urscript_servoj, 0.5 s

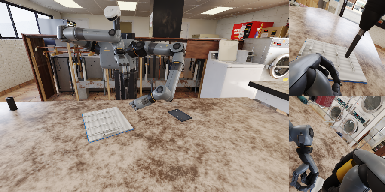R joints 103 24 -75 97 -112 68 -113, 415 218 1041, 3 4 -100, 82 57 5, 27, tips 17 27 123, 26 70 125, 6 70 124, -14 42 56. L joints 44 91 -90 95 -14 55 126, 394 268 854, -57 -57 -59, -78 60 17, 0, tips 18 -39 107, 24 -51 108, 6 -44 69, -13 -41 61. Torso joints 637. Base. Camera 1150 526 1245, -90 -23 -38, -26 97 2
servoj([1.7908, 0.4203, -1.3087, 1.6873, -1.9565, 1.1817, -1.9742]) # right
rq_move(184) # right
set_thumb([0.017, 0.027, 0.123]) # right
set_index([0.026, 0.070, 0.125]) # right
set_middle([0.006, 0.070, 0.124]) # right
set_ring([-0.014, 0.042, 0.056]) # right
servoj([0.7705, 1.5828, -1.5729, 1.6639, -0.2502, 0.9666, 2.1992]) # left
rq_move(255) # left
set_thumb([0.018, -0.039, 0.107]) # left
set_index([0.024, -0.051, 0.108]) # left
set_middle([0.006, -0.044, 0.069]) # left
set_ring([-0.013, -0.041, 0.061]) # left
set_torso([0.637])
set_base([0.000, 0.000, 0.0000])

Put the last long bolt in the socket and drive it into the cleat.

servoj([1.7811, 0.4114, -1.3253, 1.7055, -1.9826, 1.1751, -1.9433]) # right
rq_move(225) # right
set_thumb([0.022, 0.060, 0.110]) # right
set_index([0.026, 0.053, 0.120]) # right
set_middle([0.005, 0.053, 0.117]) # right
set_ring([-0.013, 0.042, 0.056]) # right
servoj([0.6914, 1.4409, -1.6048, 1.6075, 0.0360, 1.0463, 2.4846]) # left
rq_move(254) # left
set_thumb([0.018, -0.040, 0.107]) # left
set_index([0.024, -0.050, 0.108]) # left
